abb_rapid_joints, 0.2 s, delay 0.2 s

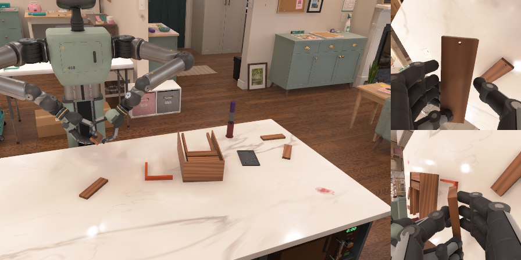R joints 89 52 -108 126 -24 -17 -111, 510 -24 981, 39 66 -64, 0 -70 -72, 7, tips 0 -15 145, 23 10 147, 0 10 147, -23 10 147. L joints 86 49 -102 118 -36 7 45, 462 11 961, 3 -71 -71, 39 66 -64, 50, tips 0 35 145, 23 -33 146, 0 -33 146, -23 -33 146. Torso joints 753. Base. Camera 1889 -147 1729, -81 37 -46, 39 92 5
T_ROB_R: MoveAbsJ [89.2,52.2,-107.7,125.7,-23.8,-16.6,-111.3], vmax, fine, tool0;
T_ROB_R: g_MoveTo 7.2;
T_ROB_R: Set_thumb [0.0,-14.7,145.1];
T_ROB_R: Set_index [23.0,9.5,146.9];
T_ROB_R: Set_middle [0.0,10.2,146.7];
T_ROB_R: Set_ring [-23.0,10.3,147.1];
T_ROB_L: MoveAbsJ [86.4,48.7,-101.9,118.1,-35.8,6.7,45.4], vmax, fine, tool0;
T_ROB_L: g_MoveTo 50.1;
T_ROB_L: Set_thumb [0.0,35.0,144.8];
T_ROB_L: Set_index [23.0,-33.1,146.3];
T_ROB_L: Set_middle [0.0,-32.8,146.5];
T_ROB_L: Set_ring [-23.0,-32.8,146.4];
Set_torso [753.3];
Set_base [0.0,0.0,0.0];

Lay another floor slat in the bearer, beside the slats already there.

T_ROB_R: g_MoveTo 0.0;
T_ROB_R: Set_thumb [0.0,-3.6,140.7];
T_ROB_R: Set_index [23.0,2.9,144.2];
T_ROB_R: Set_middle [0.0,6.0,145.2];
T_ROB_R: Set_ring [-23.0,3.2,144.2];
T_ROB_L: g_MoveTo 25.9;
T_ROB_L: Set_thumb [0.0,23.7,143.0];
T_ROB_L: Set_index [23.0,-25.7,146.0];
T_ROB_L: Set_middle [0.0,-25.1,146.2];
T_ROB_L: Set_ring [-23.0,-25.3,146.1];
